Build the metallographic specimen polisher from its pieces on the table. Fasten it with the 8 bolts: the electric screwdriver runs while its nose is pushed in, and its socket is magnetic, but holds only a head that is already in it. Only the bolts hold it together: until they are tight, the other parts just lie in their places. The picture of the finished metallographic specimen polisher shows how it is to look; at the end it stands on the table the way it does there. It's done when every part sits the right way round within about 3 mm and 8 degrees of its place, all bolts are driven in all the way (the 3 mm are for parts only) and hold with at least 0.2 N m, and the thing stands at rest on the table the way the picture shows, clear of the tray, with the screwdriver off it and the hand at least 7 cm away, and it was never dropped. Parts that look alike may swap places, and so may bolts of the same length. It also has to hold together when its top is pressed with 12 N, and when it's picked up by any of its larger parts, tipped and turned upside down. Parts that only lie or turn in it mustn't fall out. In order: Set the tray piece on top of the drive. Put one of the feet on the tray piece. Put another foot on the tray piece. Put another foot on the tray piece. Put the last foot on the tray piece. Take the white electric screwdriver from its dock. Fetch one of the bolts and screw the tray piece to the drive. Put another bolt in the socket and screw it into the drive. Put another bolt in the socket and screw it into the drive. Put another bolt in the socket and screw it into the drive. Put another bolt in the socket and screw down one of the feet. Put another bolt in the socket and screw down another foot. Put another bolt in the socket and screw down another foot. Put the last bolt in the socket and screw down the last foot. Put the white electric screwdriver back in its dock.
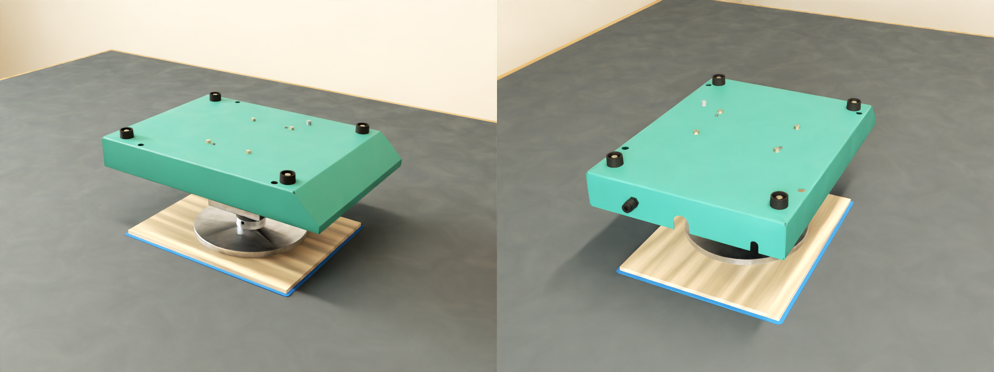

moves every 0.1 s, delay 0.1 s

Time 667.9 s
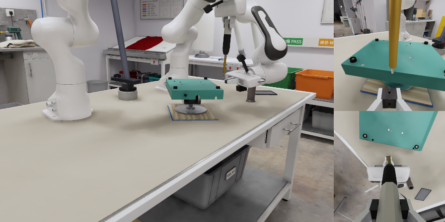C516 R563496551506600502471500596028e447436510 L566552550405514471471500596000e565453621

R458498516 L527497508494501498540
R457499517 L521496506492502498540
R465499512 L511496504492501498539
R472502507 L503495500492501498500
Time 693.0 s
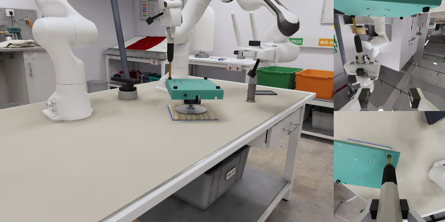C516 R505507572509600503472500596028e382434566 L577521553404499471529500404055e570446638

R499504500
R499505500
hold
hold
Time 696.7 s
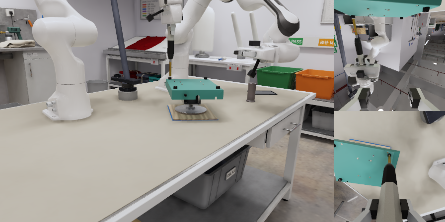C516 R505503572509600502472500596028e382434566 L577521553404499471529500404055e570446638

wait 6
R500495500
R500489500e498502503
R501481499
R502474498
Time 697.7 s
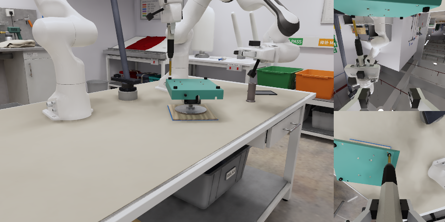C516 R505502572509600502472500596028e381435566 L577521553404499471529500404055e570446638

R513476495
R530487490
R544498484e546484489
R550503482
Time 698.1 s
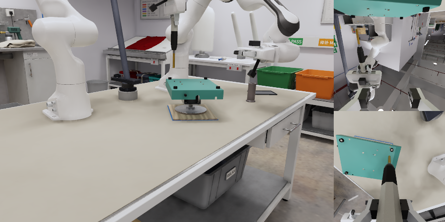C516 R509493571509600502472501596028e386432565 L577521553404499471529500404055e570446638

R550504482
R548506481
R541505484e542492469
R531504488
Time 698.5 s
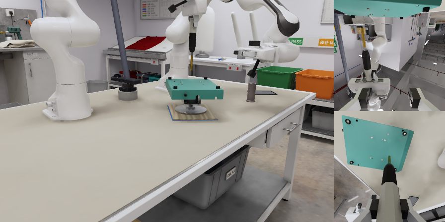C516 R531495562508600502472501596028e408426555 L577521553404499471529500404055e570446638

R524504493
R521503494e526496455
R520498493e530499425
R528498490e541509414
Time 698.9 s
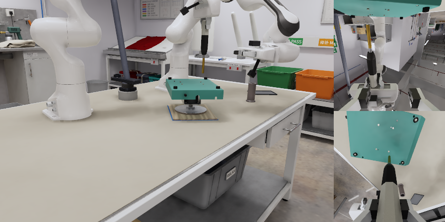C516 R542497558508600501472501596028e421424540 L577521553404499471529500404055e570446638

R540504486
R544511484
R541510485
R529511491
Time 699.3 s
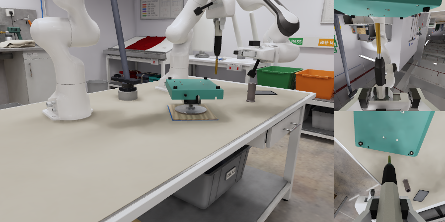C516 R557498552508600502472500596028e440431512 L577521553404500471529500404055e570446638

R515515496 L500500501
R506516500
R501514501 L500500500
R500508501
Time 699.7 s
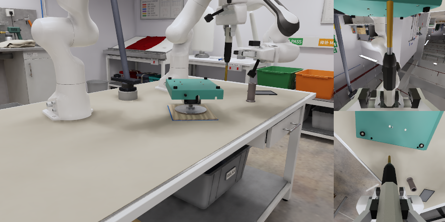C516 R566505550508600502472500596028e449437509 L577521553404499471529500404055e570446638

R499505501
R499502500
R499501500
hold
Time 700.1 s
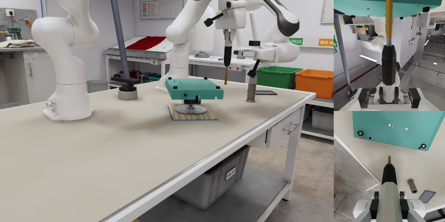C516 R565508550509600502472500596028e449438508 L577521553404499471529500404055e570446638

hold
R500499500
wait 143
L498500500
L491500498
L484500496
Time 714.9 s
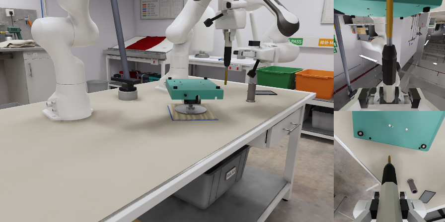C516 R565508550509600502472500596028e449438508 L576521553404499471529500404055e569446638

L479500494
L479500494
L480500494
L483501495
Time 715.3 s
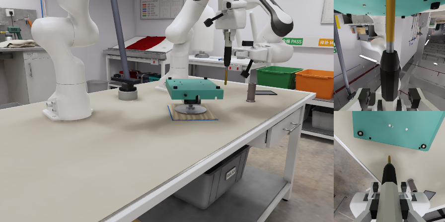C516 R565508550509600502472500596028e449438508 L569521551404499471529501404055e566443637

L485500496
L488500497
L493500498
hold
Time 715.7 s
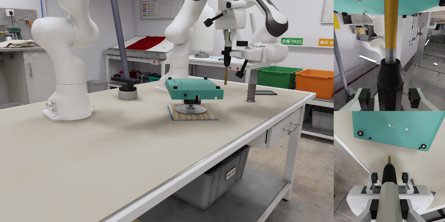C516 R565508550509600502472500596028e449438508 L562522549404499471529501404055e564442637

L500499500
L500499500500500500460
L500500500500500500460
L500500500500500500460
hold
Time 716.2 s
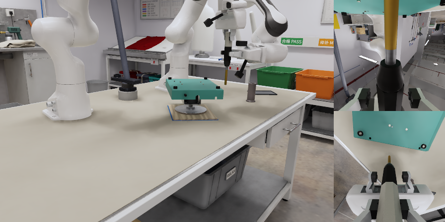C516 R565508550509600502472500596028e449438508 L562521549404499471529500404048e564441637

L500500500500500500460
hold
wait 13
R500500500499500500527
hold
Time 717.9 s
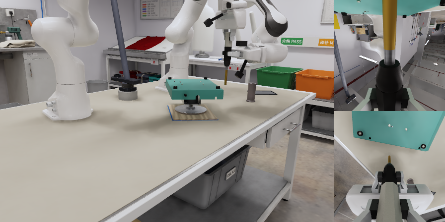C516 R565508550509600503472500596028e449438508 L562522549404499471529500404028e564442637

hold
hold
hold
hold
